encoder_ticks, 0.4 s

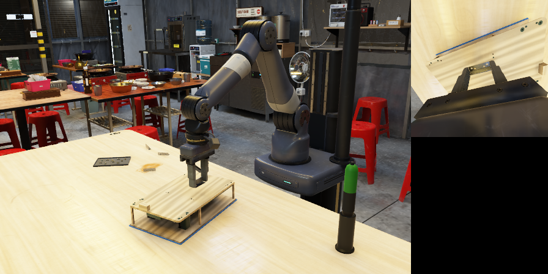R joints -5 39 80 0 61 -100, 543 42 875, 1 0 -100, 97 25 1, 48. Torso joints 430. Base. Camera 1183 888 1332, -60 -75 -29, -78 63 -3
1994,2488,2962,2052,2742,913,48,430,0,0,2048

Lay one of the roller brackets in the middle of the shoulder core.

2012,2511,2930,2051,2752,861,38,430,0,0,2048
